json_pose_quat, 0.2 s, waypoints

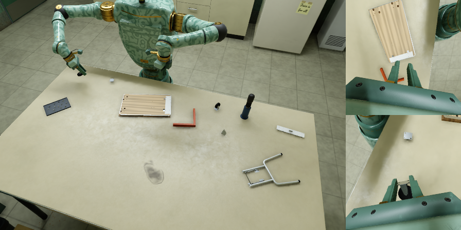R 384 -341 843, -15 41 -90, 81 57 12, 31. L 437 233 1003, -4 -11 -99, -97 24 2, 21. Base. Camera 1393 590 1854, -62 -19 -76, -30 95 1
{"right": {"position": [0.384, -0.341, 0.843], "rotation": [0.164, -0.438, -0.871, -0.151], "gripper": 0.031}, "left": {"position": [0.437, 0.233, 1.003], "rotation": [0.052, 0.617, -0.784, 0.030], "gripper": 0.021}, "base": [0.000, 0.000, 0.000]}

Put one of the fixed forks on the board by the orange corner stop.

{"right": {"position": [0.391, -0.313, 0.852], "rotation": [0.145, -0.373, -0.899, -0.179], "gripper": 0.001}, "left": {"position": [0.443, 0.216, 1.005], "rotation": [0.068, 0.556, -0.827, 0.049]}}
